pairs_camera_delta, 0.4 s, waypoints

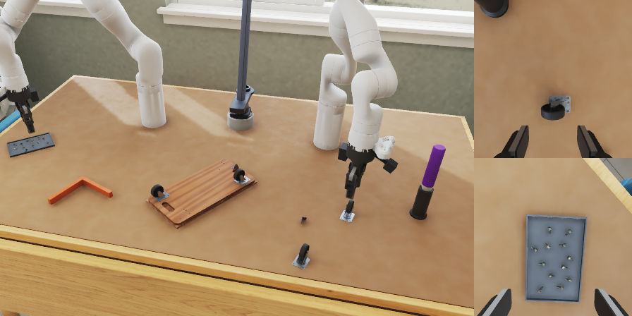R -722 -118 1522, -1 82 58, -54 -49 69, 85. L 325 78 1221, -1 82 57, -48 50 -72, 54. Camera 868, 0 -82 -57

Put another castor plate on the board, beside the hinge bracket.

R: position x=+0 y=+0 z=+0 | L: position x=+1 y=+47 z=+33
